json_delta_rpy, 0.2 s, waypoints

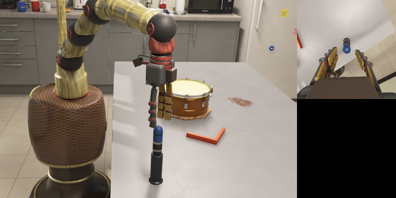R 390 -686 237, 1 -1 -100, -57 -82 0, 60. Base. Camera 264 -1623 694, 9 92 -39, 100 -8 3

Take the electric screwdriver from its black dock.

{"arm": {"position": {"x": 0.0, "y": 0.0, "z": -40.0}, "grip": 0.33}, "base": {"forward": 0.0, "left": -0.7, "turn_left": 0.0}}
